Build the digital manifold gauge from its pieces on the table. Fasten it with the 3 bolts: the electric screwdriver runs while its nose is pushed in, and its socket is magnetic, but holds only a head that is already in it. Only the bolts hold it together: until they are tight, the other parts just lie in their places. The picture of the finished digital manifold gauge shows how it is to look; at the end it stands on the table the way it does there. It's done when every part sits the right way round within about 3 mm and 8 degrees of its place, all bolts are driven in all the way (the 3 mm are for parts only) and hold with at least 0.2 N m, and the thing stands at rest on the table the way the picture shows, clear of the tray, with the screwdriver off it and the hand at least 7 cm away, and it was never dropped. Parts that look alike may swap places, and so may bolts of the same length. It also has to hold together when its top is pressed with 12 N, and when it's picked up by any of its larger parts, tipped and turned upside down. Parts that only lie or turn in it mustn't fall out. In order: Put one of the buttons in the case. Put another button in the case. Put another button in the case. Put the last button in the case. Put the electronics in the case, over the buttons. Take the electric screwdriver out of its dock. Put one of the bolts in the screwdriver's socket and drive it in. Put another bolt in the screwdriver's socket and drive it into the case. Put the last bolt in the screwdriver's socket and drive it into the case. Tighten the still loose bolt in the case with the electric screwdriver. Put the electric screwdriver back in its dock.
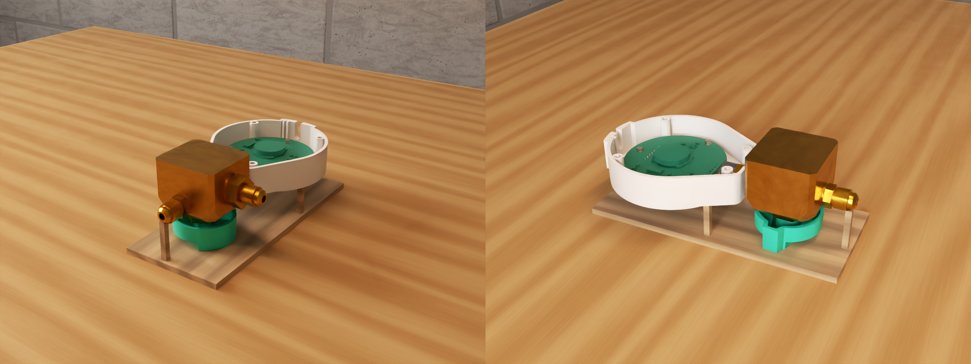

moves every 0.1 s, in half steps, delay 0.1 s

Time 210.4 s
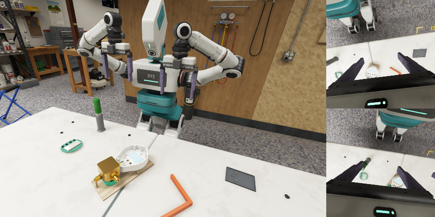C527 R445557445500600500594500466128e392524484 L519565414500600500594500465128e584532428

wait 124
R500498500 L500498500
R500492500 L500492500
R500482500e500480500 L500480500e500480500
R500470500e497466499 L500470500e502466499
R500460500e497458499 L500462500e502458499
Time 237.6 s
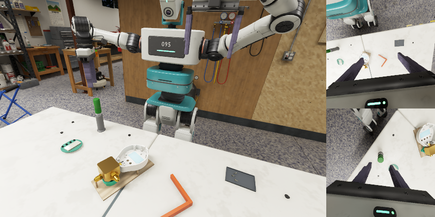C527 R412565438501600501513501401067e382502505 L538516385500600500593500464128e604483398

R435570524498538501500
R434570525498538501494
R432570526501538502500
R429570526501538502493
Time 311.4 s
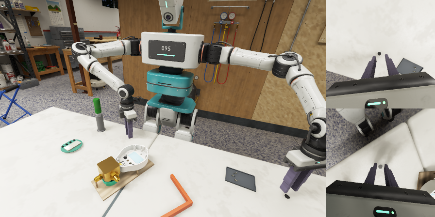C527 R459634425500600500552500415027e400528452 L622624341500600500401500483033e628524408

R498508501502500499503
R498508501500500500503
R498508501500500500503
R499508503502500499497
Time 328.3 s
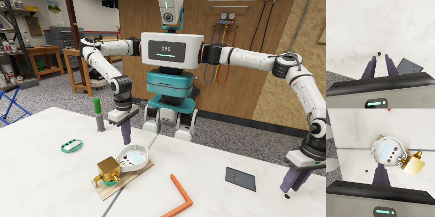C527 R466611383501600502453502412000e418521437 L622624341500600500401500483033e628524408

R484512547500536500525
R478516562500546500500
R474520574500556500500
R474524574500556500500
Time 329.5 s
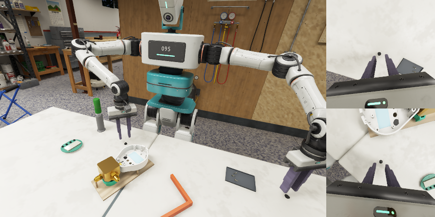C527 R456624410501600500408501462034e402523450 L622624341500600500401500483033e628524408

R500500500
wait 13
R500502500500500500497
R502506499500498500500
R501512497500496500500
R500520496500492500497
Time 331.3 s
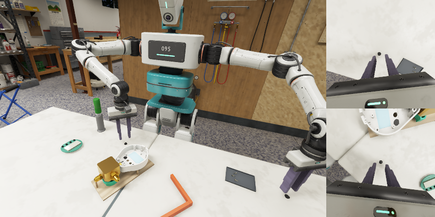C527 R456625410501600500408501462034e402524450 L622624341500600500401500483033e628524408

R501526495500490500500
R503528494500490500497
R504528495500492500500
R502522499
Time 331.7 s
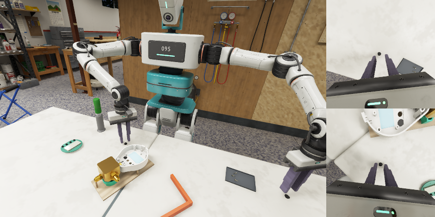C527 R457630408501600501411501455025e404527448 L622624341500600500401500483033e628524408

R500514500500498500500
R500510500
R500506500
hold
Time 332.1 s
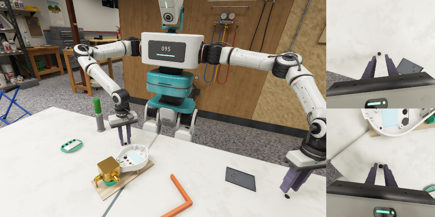C527 R457634408501600501412501453025e405529447 L622624341500600500401500483033e628524408

hold
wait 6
R499500498
R499496498500500500497
hold
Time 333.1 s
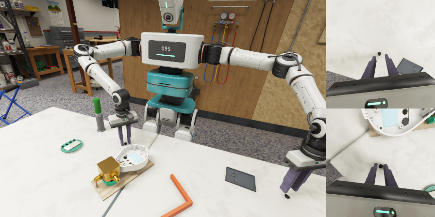C527 R457634408500600501412501453025e405529447 L622624341500600500401500483033e628524408

hold
hold
R500500500500500500497
hold
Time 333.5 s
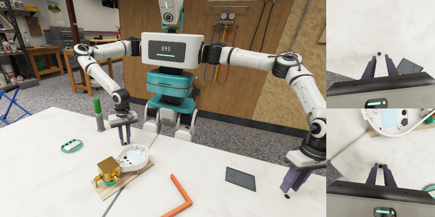C527 R457633408500600501412501453022e405529447 L622624341500600500401500483033e628524408

R500500500500500500497
hold
R500500500500500500497
hold
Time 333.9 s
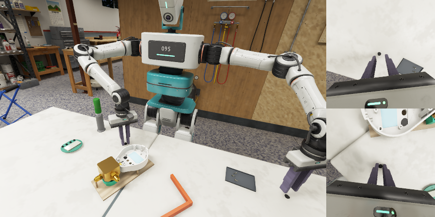C527 R457633408500600501412501453016e405529448 L622624341500600500401500483033e628524408

R500500500500500500497
hold
R500500500500500500497
hold
hold
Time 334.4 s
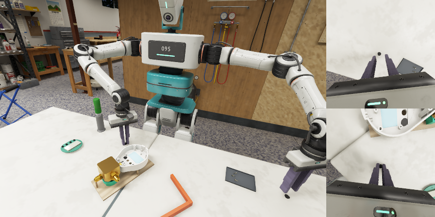C527 R457633408500600501412501453010e405529448 L622624341500600500401500483033e628524408

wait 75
L500502500500500500497
L502506499500498500500
L502512496
L504520495500496500500
L504526495500494500497
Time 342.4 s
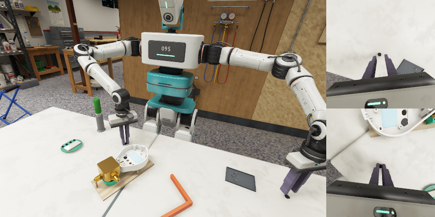C527 R457633408500600501412501453010e405529448 L622626340500600500402500482030e628525407

L504530495500494500500
L502528496
L501522497499498498500
L501514497
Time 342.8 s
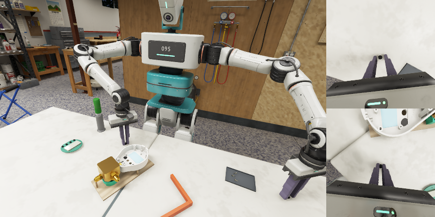C527 R457633408500600501412501453010e405529448 L623633339500600501402500478027e625528405

L502508496
L502506499498500501503
hold
hold
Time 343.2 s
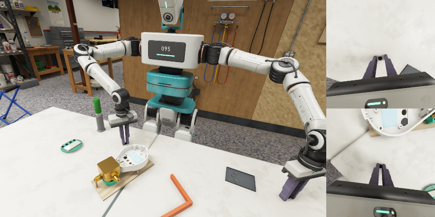C527 R457633408500600501412501453010e405529448 L623634339500600499402500478027e624529404

L503506498502500499497
hold
hold
L504506500500500500507
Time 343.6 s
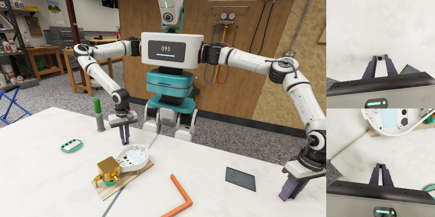C527 R457633408500600501412501453010e405529448 L623634339500600500402500478030e624529404

hold
hold
L503506501
hold
hold
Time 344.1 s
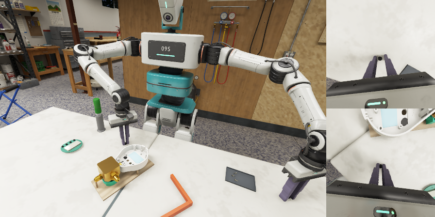C527 R457633408500600501412501453010e405529447 L623634339500600500402500478027e624529404

hold
L503506501500500500503
L503506501500500500503
L503506501500500500503
L503506501500500500503
L503504501500500500503
L504500502500500500503
L504496502500500500503
L503496501500498500503
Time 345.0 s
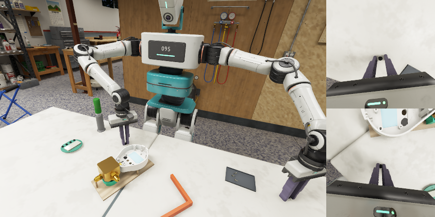C527 R457633408500600501412501453010e405529448 L624634339500600500402500478030e624529404

L500498500500500500497
hold
hold
L500500500500500500497
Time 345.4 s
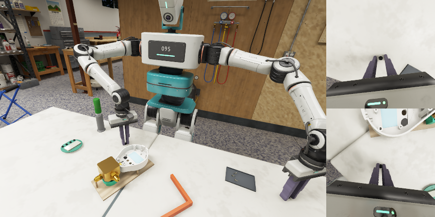C527 R457633408500600501412501453010e405529448 L624633339500600500402500478027e625528404

hold
L500500500500500500497
hold
L500500500500500500497
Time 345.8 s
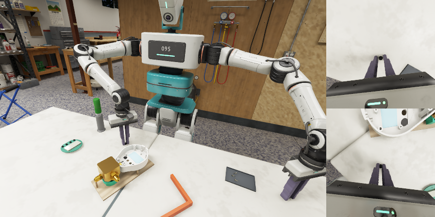C527 R457633408500600501412501453010e405529448 L624633339500600500402500478021e625528404

hold
L500500500500500500497
hold
L500500500500500500497
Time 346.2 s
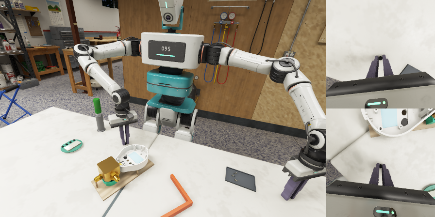C527 R457633408500600501412501453010e405529448 L624633339500600500402500478015e625528404

hold
hold
L500500500500500500497
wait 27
L500498500
R501496502 L500494500
R501490502 L499488498
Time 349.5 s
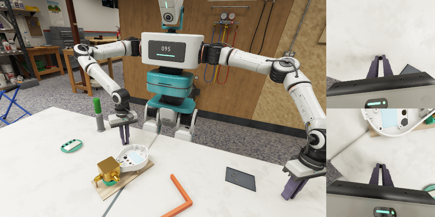C527 R457633408500600501412501453010e405529448 L624633339500600500402500478014e625528405

R499478498499498494500 L490480499500504500500
R498466497496494489500 L476476503500510500500
R494452494490490478500 L456474508500520500500
R491442493486484469500 L435474513500530500500
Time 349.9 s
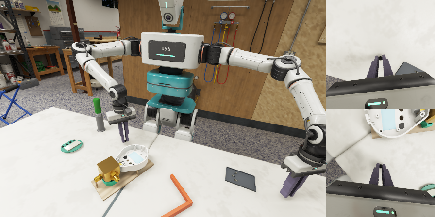C527 R457627408507600498413505450010e402527450 L620628339500600500401500484014e626526406

R490432494480480458500 L416478515500538500500
R487424494473476451500 L406482518500546500500
R485418490469474448500 L405486519503548501500
R482414485468476449500 L405488519503548501500e482488481
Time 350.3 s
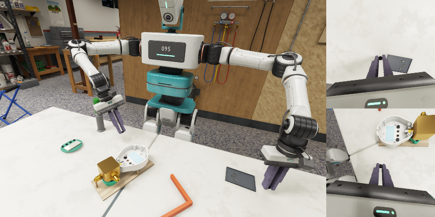C527 R454611406540590485427521435010e388525471 L601624343500600500401500515014e627524406

R479414484463478450500 L403490518501548502500
R479414489461480449500 L403490518500548500500
R481414491459482450500 L402490519500548500500
R481414491457484451500 L400490520501548502500e461490470
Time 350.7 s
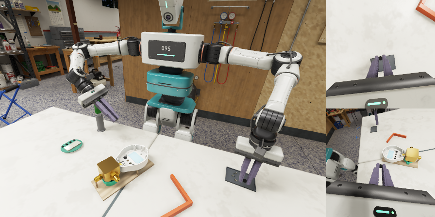C527 R450591403573562472448523418010e382531491 L580621347500600500413500550014e622522401

R478412490457486451500e503530524 L398490521501548502500
R473412490455490452500 L397486519501548502500
R474420492458494457500 L399486518501548502500
R479432496465496465500 L403488518500548500500
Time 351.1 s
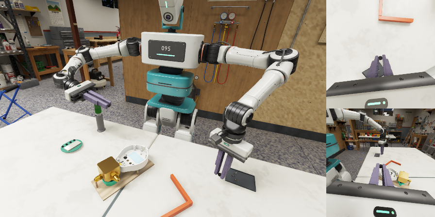C527 R444572401591522464462510408010e382537498 L557619351500600500438500578014e612520394

R486448496475498473500 L402488519500548500500
R492466498484498481500 L399488522501548502500
R496484498492498491500 L401488521501548502500
R499496498 L403488518500548500500
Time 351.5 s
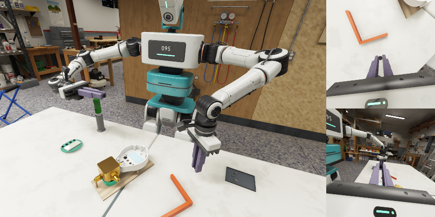C527 R440562400593500464464500407010e383542497 L535616355500600501471499596014e599519387

L404486515498548501500
L404486515499548503500
L405488517501548502500e419496490
Re497494499 L403488518500548500500
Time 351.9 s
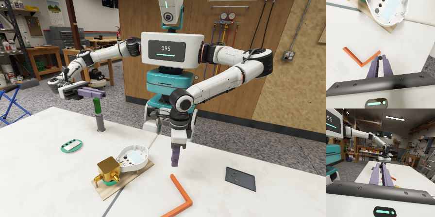C527 R441562400593499464464500407010e384542497 L514613359500600501508499600014e583520383

L402484516498548501500
L401482517498548501500
R501502502 L402486519500548500500
L400486515500546500500
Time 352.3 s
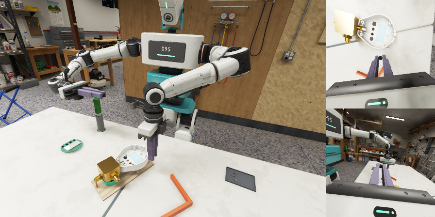C527 R441562400593500464464500407010e383541497 L492610363500600500544500590014e563519383

L412494512500540500500
L430506511499534503500
L453520507499522503500
L473526502498512501500
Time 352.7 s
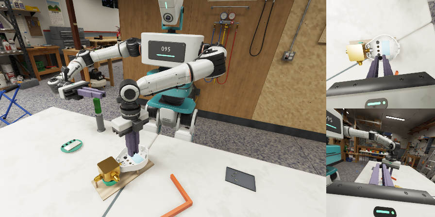C527 R440562400593500464464500407010e383541497 L474610365500600501568499573014e545523387

L487524501498506501500
L496520500
L500512500
L500504500500500500500
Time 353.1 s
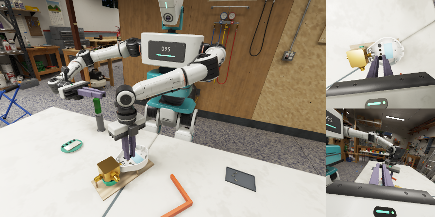C527 R440562400593500464464500407010e383541497 L472614366500600500571500571014e540526388

hold
hold
hold
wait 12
L500504500
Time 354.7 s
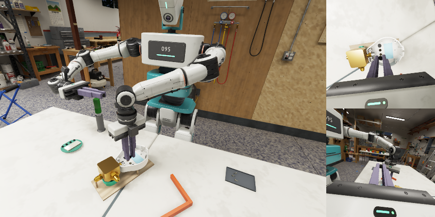C527 R440562400593500464464500407010e383541497 L472615366500600500571500571014e540527388

L499510503
L499516503
L501518502
L501520502500502500500
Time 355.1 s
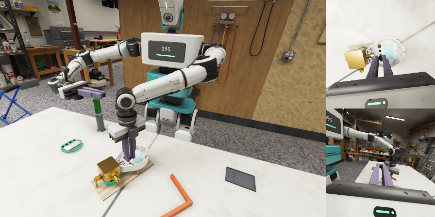C527 R440562400593500464464500407010e383541497 L472617366500600501571500571014e540528389

L502522503
L499520503
L498514501
L498510501
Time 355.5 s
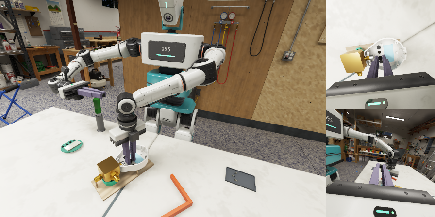C527 R440562400593500464464500407010e383541497 L472622367500600501571500570014e540530389

hold
L500502500
hold
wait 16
L499502498
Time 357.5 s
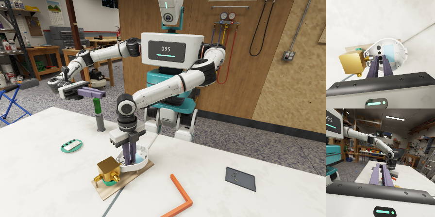C527 R440562400593500464464500407010e383541497 L472623367500600501571500570014e539531389

L499504498
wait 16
L500502500500500500504
hold
hold
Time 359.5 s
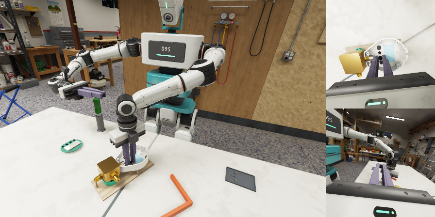C527 R441562400593500464464500407010e383541497 L472623366500600500571500570014e539531390

hold
hold
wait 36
L499496498
L499488498
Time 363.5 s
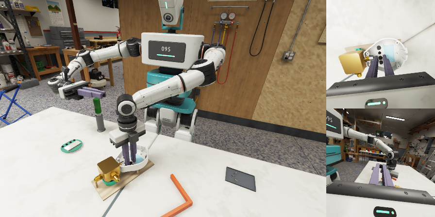C527 R441562400593500464464500407010e383541497 L472623366500600500571500570018e539531390

R508500498 L499474498
R519500493 L500460500
R536500486 L500448500502498503500
R554500477 L501442502505496509500
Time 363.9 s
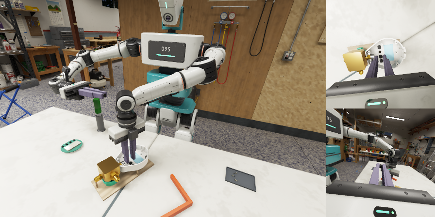C527 R442562400593500464464500407010e383542496 L471619366500600500571500570018e540528389

R564500474 L501440509509494520505
R562500475 L501440518515490533500
R553498480 L502440527521488543500
R536498486 L499440533527486554500
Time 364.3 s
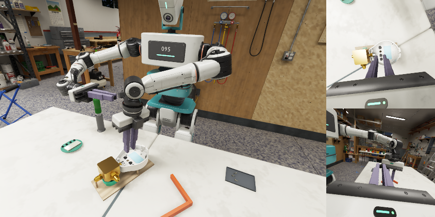C527 R455562394593499464464500407010e385544491 L472604368484599506567506574018e553523384

R517500493 L498438536532484558500
R506500499 L500436535535484559500
L503434533537486559500
L508432530539488558500
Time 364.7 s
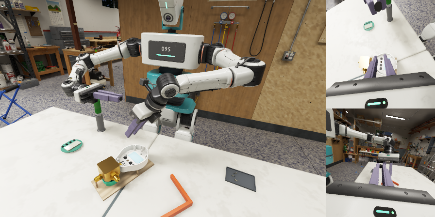C527 R460561393593500464464500407010e385545489 L471590376444580522554515583023e580529383

L512432528539490558500
L512432528541492557500e567572542
L509434527540494555500
L502438527537496550500
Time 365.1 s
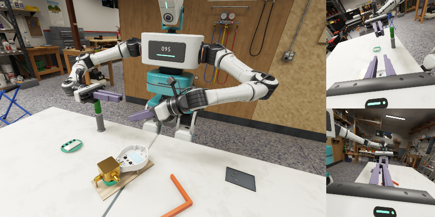C527 R460561393593500464464500407010e385545489 L474575383415541534541510591023e599544391

L494450522532498542500
L488464519523498531500
L483480515514500520500
L482492513
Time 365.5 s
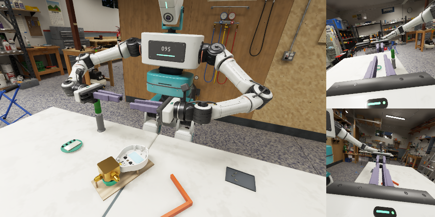C527 R460562393593500464464500407010e385545489 L473564387407507537537501593023e602557398

L488500507502500503500
L495502503
hold
hold
